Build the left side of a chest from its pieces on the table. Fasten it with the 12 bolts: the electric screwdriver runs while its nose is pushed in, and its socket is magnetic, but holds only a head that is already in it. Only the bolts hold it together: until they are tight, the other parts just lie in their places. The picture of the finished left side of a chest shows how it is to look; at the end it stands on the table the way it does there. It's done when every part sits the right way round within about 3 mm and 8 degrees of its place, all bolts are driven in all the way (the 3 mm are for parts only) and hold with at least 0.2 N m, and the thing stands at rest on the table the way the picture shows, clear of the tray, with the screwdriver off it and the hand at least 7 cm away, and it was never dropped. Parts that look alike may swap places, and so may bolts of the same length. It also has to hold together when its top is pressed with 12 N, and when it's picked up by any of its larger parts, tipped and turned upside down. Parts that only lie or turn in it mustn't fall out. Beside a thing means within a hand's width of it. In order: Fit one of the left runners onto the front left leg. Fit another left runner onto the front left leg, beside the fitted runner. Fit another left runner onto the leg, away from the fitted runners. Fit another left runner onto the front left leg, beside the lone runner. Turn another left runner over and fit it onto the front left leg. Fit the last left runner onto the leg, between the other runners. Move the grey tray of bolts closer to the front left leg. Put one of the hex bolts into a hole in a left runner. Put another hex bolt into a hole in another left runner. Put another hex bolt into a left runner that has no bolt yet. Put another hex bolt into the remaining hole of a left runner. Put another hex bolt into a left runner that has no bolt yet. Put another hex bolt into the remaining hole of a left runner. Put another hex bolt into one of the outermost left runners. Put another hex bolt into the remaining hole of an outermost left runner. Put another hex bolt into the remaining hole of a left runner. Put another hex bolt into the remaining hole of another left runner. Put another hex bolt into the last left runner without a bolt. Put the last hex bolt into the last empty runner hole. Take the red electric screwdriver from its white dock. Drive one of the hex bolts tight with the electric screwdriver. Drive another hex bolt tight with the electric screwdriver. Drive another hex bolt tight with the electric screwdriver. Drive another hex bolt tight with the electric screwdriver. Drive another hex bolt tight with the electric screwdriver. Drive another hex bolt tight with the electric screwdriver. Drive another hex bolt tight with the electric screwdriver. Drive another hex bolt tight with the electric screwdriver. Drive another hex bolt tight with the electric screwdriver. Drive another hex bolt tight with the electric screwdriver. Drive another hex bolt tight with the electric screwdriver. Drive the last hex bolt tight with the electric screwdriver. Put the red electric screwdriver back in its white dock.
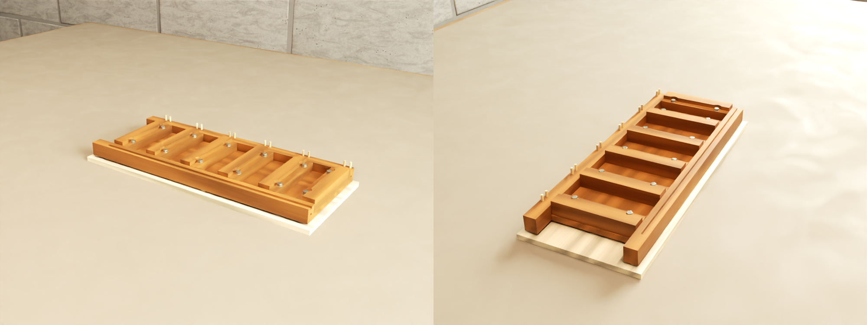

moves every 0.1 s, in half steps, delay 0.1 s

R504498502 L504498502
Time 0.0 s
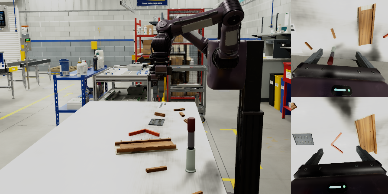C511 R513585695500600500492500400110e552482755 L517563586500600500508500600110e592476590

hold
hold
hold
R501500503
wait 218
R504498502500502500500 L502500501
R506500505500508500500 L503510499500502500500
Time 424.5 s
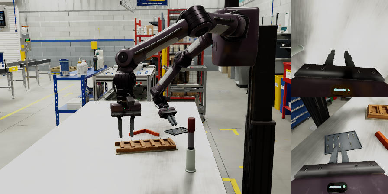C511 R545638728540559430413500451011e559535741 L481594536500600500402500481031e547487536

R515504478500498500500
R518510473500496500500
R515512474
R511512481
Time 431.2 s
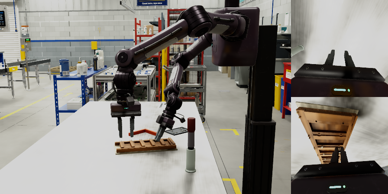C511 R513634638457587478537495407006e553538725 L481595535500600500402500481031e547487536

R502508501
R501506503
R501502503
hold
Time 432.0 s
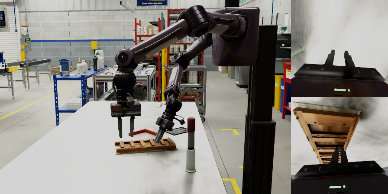C511 R512636638457587478537495407006e552538723 L481594535500600500402500481031e547487536

R504502502
hold
hold
hold
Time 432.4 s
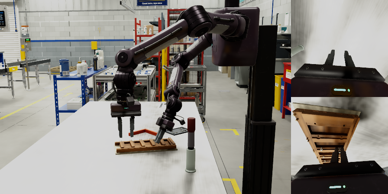C511 R513636638457587478537495407006e553538723 L481594535500600500402500481031e547487536

hold
hold
hold
R502502501
R502506501
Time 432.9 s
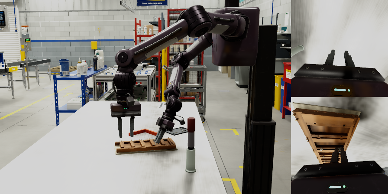C511 R513637638457587478537495407006e553538723 L481595535500600500402500481031e547487536

R504508502
R503506504500500500515
R503504504500500500505
hold
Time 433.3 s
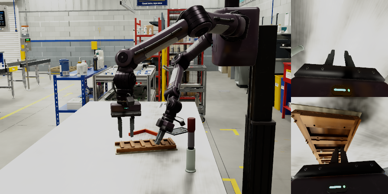C511 R513638638457587478537495407006e553539723 L481594535500600500402500481031e547487536

hold
hold
hold
hold
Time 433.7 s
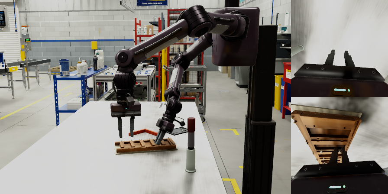C511 R513638638457587478537495407011e553539723 L481594535500600500402500481031e547487536

R502498501
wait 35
R501496503
R501494503
R502490501
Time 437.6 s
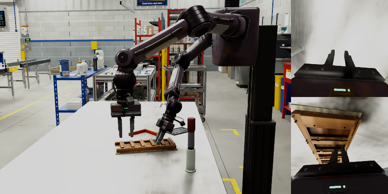C511 R513638638457587478537495407011e553539723 L481595535500600500402500481031e547487536

R502486501
R503484504
R505482512497504496500
R512480526491508491500
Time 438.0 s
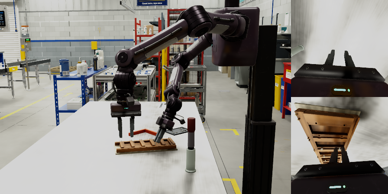C511 R513635639457588478537494407011e553538724 L481595535500600500402500481031e547487536

R517484544487512485500e512488548
R523488558483516476500
R529492572479522470500
R535496584477526464500e539484575
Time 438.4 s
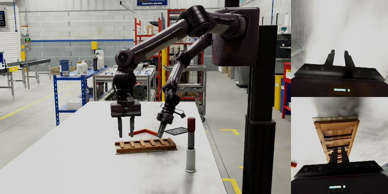C511 R517632649467590472525479405011e556536735 L481595535500600500402500481031e547487536

R535496588476528462500
R536498591477528460500
R539500593478528458500e540474555
R538500592481530457500
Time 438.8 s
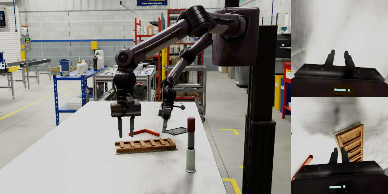C511 R524632666484591462499462408011e567532751 L481594536500600500402500481031e547487536

R538502592483528456500
R538504592484528455500
R537504594487528454500
R538506594487526454500e505488509
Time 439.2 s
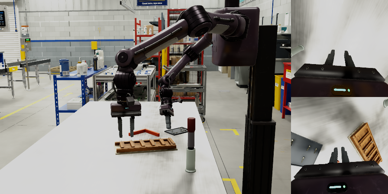C511 R532632686505587451464456418011e575527761 L481594535500600500402500481031e547487536

R539508593490524453500
R538508592492522452500
R536508591493522450500
R531508586494520453500
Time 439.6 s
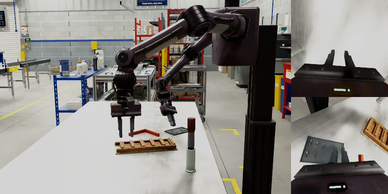C511 R542634710527575440432471433011e575526761 L481594536500600500402500481031e547487536

R530510575496518458500e438522441
R529512563499514462500e432526425
R523512553501512471500
R512508539501508480500
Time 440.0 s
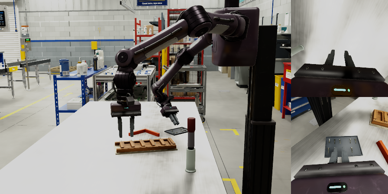C511 R548637726540562433418493444011e564531750 L481595536500600500402500481031e547487536

R508504524500504487500
R505502512
R507502504501500498500
hold
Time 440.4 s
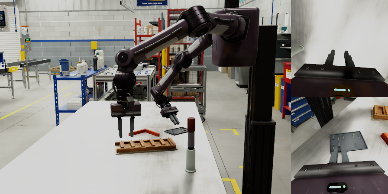C511 R549638731543559432415500447011e559536740 L481594535500600500402500481031e547487536

hold
hold
hold
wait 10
R505498498
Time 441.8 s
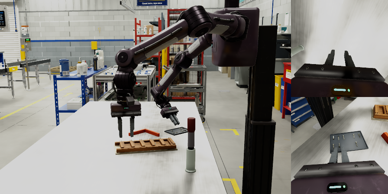C511 R549638731543559432416500446011e559536740 L481594536500600500402500481031e547487536

R509500491500502500500
R515502483
R520508477500504500500
R522510473
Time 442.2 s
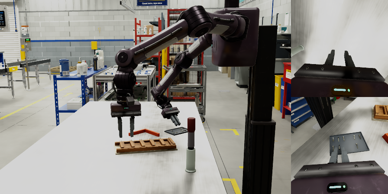C511 R551639728542559431415500447011e560536741 L481594536500600500402500481031e547487536

R517512479498504499500
R512512490e504504495
R506510496
R504504497
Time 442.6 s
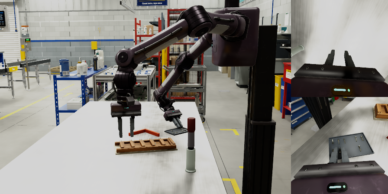C511 R554642725541558430414500450011e563538741 L481594536500600500402500481031e547487536

R503502499
hold
hold
R503498499502500501489
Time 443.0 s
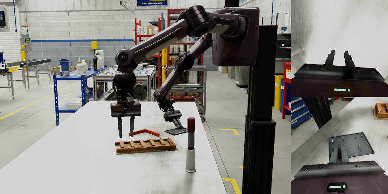C511 R554643724541558430414500450011e563538741 L481594536500600500402500481031e547487536

hold
hold
hold
hold
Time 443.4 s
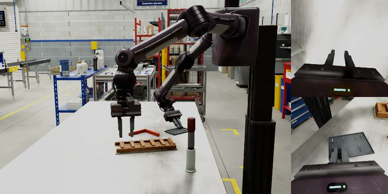C511 R554643724541559430414501450011e563538741 L481594536500600500402500481031e547487536

hold
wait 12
R504496500
R505492498
R504486497499500502500
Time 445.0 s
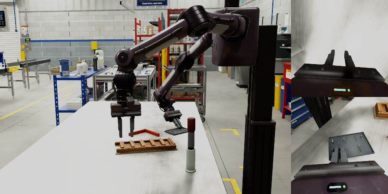C511 R554643724541559430414501450006e563538741 L481594536500600500402500481031e547487536

R502480492500498504500e511478537
R497476479503496512500
R491474464505492522500
R483476454509490531500
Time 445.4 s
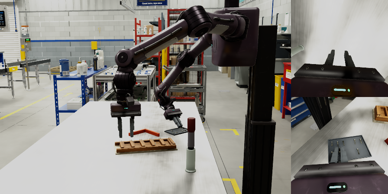C511 R553639722539562432415497448006e567533751 L481595536500600500402500481031e547487536

R474480439514486540500
R468482424517482546500
R465482416517482551500
R466484414519480552500
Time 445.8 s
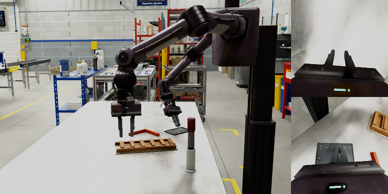C511 R549636711529575441422482440006e580527763 L481594536500600500402500481031e547487536

R469488418524476552500
R469490418526476551500e483510485
R467492417527476549500
R466492414529474545500
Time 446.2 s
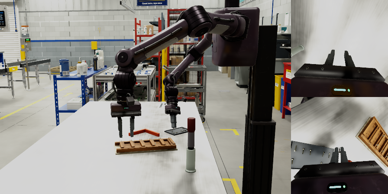C511 R539632690501592461448467421006e581527764 L481594536500600500402500481031e547487536

R468492415532474544500
R464492418534474543500e446540433
R465496421535474542500
R469498431533478536500
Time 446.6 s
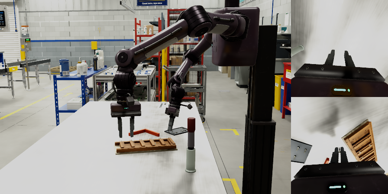C511 R532631673478595479472473408006e572535753 L481595536500600500402500481031e547487536

R475500441530482530500e449522422
R482506455524486523500
R488508470516490517500
R494508484509494509500
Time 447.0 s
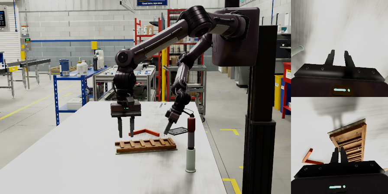C511 R525631657455589498493494400006e561540736 L481595535500600500402500481031e547487536

R498506495
R502504501502498501500
hold
hold
